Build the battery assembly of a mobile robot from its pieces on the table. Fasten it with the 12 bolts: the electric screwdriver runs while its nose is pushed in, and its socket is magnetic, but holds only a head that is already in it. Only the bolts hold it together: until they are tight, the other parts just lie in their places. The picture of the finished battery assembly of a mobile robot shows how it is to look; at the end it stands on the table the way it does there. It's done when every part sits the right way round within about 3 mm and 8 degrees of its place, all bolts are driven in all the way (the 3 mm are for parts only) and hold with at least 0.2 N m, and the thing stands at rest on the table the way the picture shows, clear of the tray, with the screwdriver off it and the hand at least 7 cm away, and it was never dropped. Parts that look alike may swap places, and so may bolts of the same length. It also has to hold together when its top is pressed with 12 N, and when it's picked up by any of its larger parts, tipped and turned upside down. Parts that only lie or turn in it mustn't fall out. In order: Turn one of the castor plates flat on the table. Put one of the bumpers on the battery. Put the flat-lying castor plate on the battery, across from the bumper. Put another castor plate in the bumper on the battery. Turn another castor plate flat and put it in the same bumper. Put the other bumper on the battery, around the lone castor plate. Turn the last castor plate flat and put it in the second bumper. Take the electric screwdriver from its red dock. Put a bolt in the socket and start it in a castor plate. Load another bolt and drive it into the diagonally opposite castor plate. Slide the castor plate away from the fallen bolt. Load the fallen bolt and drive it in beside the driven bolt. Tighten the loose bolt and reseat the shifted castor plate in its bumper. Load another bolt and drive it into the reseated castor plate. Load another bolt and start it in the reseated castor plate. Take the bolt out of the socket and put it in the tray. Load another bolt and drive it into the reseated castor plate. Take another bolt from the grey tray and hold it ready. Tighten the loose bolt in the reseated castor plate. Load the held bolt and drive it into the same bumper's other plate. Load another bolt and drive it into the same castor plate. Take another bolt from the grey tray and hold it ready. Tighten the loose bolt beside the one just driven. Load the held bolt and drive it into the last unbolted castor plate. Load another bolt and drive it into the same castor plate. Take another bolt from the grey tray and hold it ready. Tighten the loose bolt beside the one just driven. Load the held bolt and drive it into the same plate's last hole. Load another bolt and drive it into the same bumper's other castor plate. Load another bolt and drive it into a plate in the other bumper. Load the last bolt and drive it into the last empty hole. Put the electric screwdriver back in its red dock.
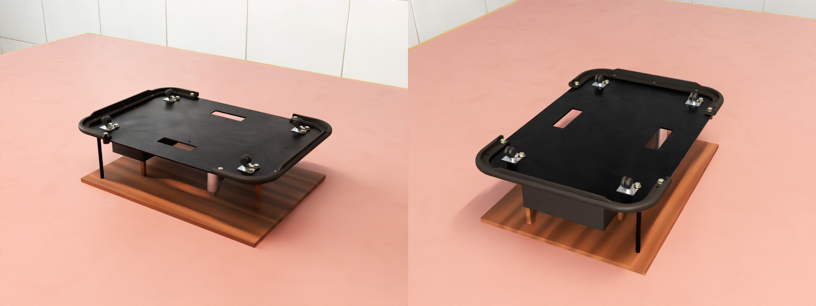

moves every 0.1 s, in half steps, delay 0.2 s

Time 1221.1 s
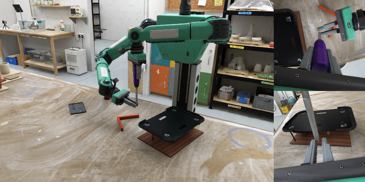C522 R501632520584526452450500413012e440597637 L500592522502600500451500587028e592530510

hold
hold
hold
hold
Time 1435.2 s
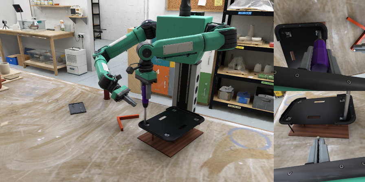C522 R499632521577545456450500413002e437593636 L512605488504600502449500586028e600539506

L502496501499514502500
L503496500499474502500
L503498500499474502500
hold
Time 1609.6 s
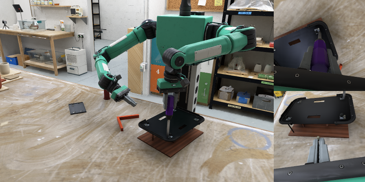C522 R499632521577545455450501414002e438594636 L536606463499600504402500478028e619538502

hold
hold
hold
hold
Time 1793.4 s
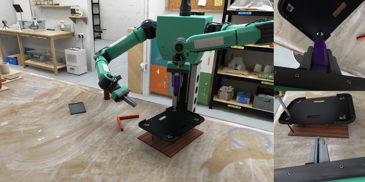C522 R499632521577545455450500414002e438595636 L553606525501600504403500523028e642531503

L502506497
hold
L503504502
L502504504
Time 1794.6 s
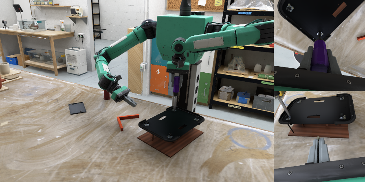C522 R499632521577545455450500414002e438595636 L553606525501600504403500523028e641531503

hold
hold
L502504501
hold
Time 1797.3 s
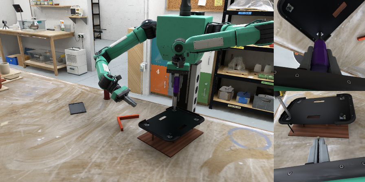C522 R499632521577545455450500414002e438595636 L553606525501600504403500523028e641532503

hold
hold
hold
hold
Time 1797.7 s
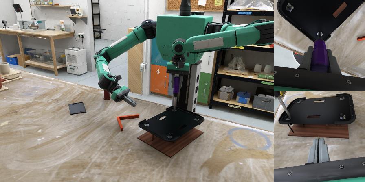C522 R499632521577545455450500414002e438595636 L553607525501600505402500522028e641532503

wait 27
L502502501
L502498501
L502496501
L502494501
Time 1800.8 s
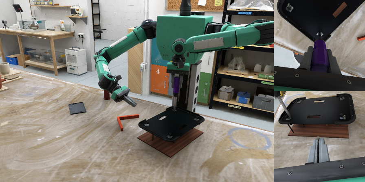C522 R499632521577545455450500414002e438595636 L553606525501600505403500523028e641532503

L502492501
L502490501
L502486501
L502484501
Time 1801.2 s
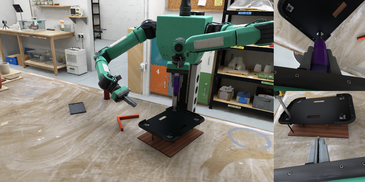C522 R499632521577545455450501414002e438595636 L553606525501600505403500523028e641532503

L503486502
L502486501
L499488504
L498488506
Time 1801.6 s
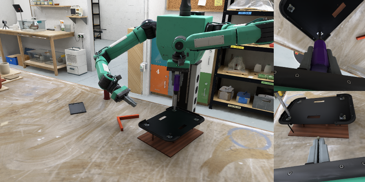C522 R499632521577545455450500414002e438595636 L553603525501600504403500523028e642530503

L497488508
L497488508
L496490509e489490502
L496490509
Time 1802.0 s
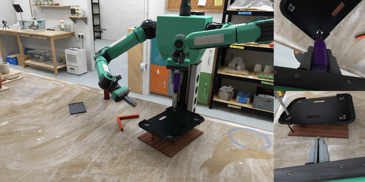C522 R499632521577545455450500414002e438595636 L553601526501600504403500523028e641529503

L496488509
L497488508
L498490506
L498490506
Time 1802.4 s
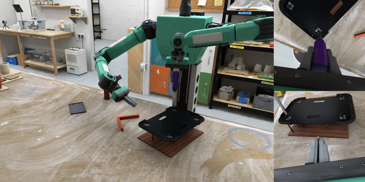C522 R499632521577545455450500414002e438595636 L551599527501600504403500523028e640527504

L498492506
hold
hold
hold
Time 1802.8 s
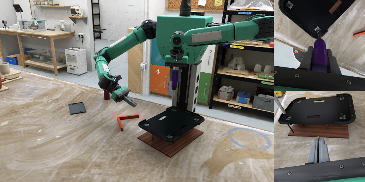C522 R499632521577545455450500414002e438595636 L551598528501600504403500523028e639527504

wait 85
L502498501500502500500
L502502501500504500500
L502508501500508500500
L500512500500510500500
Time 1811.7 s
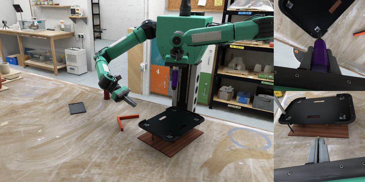C522 R499632521577545455450500414002e438595636 L551598528501600504403500523028e639527504

L501516498500510500500
L501516498500510500500
L502514501
L503510502
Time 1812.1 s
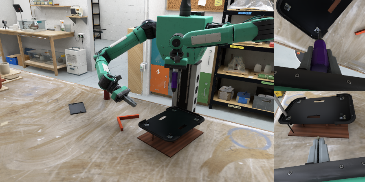C522 R499632521577545455450500414002e438595636 L550601528501600504404500530028e638529503

L503504502500502500500
L503500502
L500500503
L500502503
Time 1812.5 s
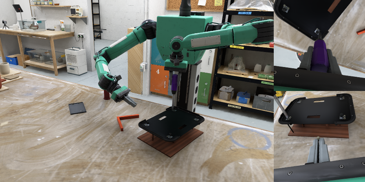C522 R499632521577545455450500414002e438595636 L551604528502600504406500533028e638530503

L500500500
L503498500499498502500
L503498502499494502500
L502498507500492500500
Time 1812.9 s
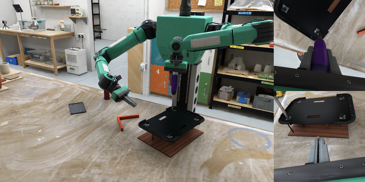C522 R499632521577545455450500414002e438595636 L551605528502600504406500533028e638531503

L501498506498492499500
L502498501501494498500
L503498500501500498500
L504500501500506500500
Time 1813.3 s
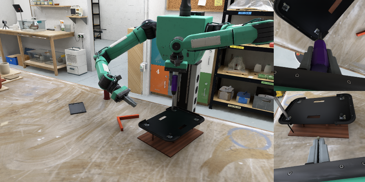C522 R499632521577545455450500414002e438595636 L551605528501600503404500528028e638531503

L502500504500514500500
L501498506501520498500
L501496506500510497500
L502496501501494498500
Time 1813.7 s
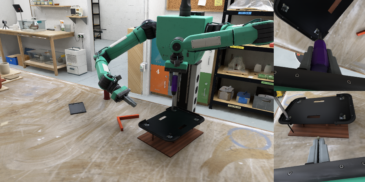C522 R499632521577545455450500414002e438595636 L551605528501600504405499532028e639531503

hold
L503498502500496500500
L502498504500498500500
hold
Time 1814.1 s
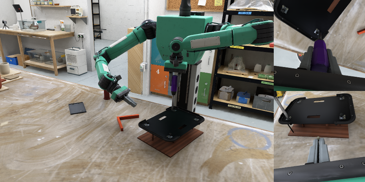C522 R499632521577545455450500414002e438595636 L551605528501600504406500534028e638531503

hold
hold
hold
hold
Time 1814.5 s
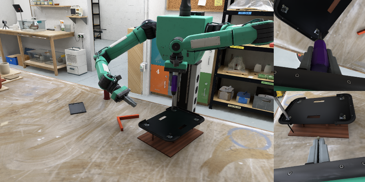C522 R499632521577545455450500414002e438595636 L551605528501600504406500533028e638531503

hold
hold
hold
hold
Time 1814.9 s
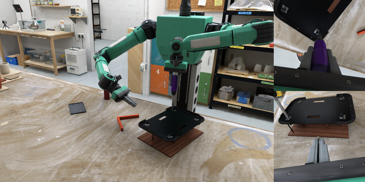C522 R499632521577545455450500414002e438595636 L551605528501600504406500533028e638531503

hold
hold
hold
hold
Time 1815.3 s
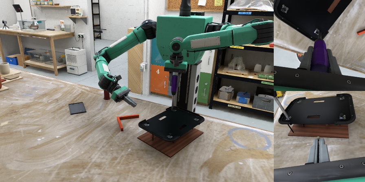C522 R499632521577545455450500414002e438595636 L551605528501600504406500533028e638531503

hold
hold
hold
hold
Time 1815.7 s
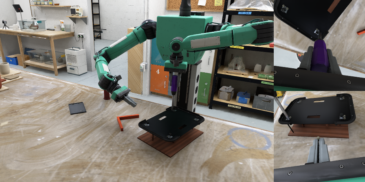C522 R499632521577545455450500414002e438595636 L551605528501600504406500533028e638531503

hold
hold
hold
hold
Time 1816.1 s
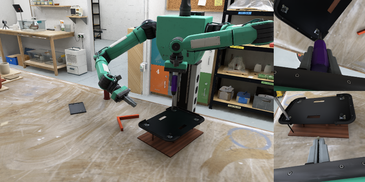C522 R499632521577545455450500414002e438595636 L551605528501600504406500533028e638531503

L502500501
hold
L500504503
L500506503
